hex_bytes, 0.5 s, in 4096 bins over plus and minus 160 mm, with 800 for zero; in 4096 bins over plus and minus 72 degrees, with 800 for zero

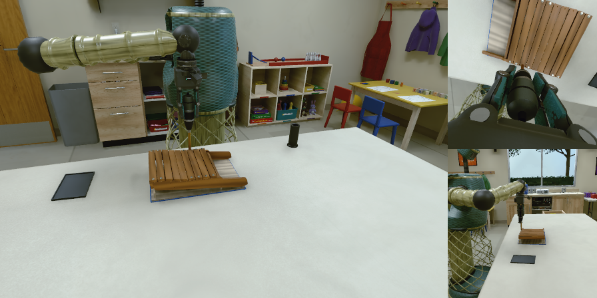R -117 305 900, 0 100 -1, -97 0 -26, 35. Base. Camera 517, 1 45 89, 100 -2 0

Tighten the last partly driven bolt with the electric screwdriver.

7FF802812800800800C61800800800
